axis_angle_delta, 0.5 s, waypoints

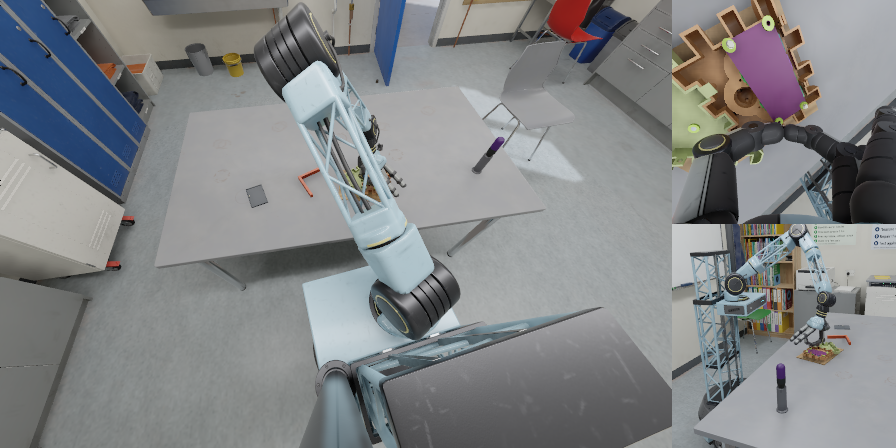R 584 -160 59, -27 -22 -94, -71 -61 35, 0, tips 0 -12 158, 30 119 162, 0 9 160, -30 115 164. Base. Camera 3 186 875, 47 -13 -88, -26 -96 0

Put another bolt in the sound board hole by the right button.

position: 0.0 0.0 -0.4; rotation: 0.63 -0.46 -0.63 0.2; thumb: 0.0 0.2 0.0; index: 0.0 0.0 0.0; middle: 0.0 -0.3 -0.1; ring: 0.0 0.0 0.0
base: 0.0 0.0 0.0
